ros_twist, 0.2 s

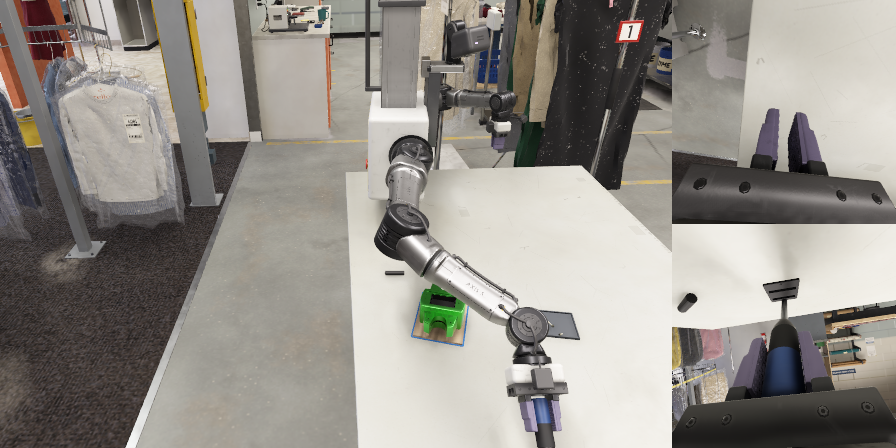R 264 -947 94, 8 -80 -59, 99 10 0, 31. L 396 337 128, 1 1 -100, 17 -98 -1, 14. Base. Camera -22 -1586 878, -10 86 -50, 99 10 -3

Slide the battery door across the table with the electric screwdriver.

right_twist: {linear: {x: -0.002, y: 0.029, z: 0.007}, angular: {x: 0.00, y: 0.00, z: 0.00}}
right_gripper: {position: 0.000}
left_twist: {linear: {x: 0.000, y: 0.000, z: 0.000}, angular: {x: 0.00, y: 0.00, z: 0.00}}
left_gripper: {position: 0.014}
cmd_vel: {linear: {x: 0.000, y: 0.000}, angular: {z: 0.00}}
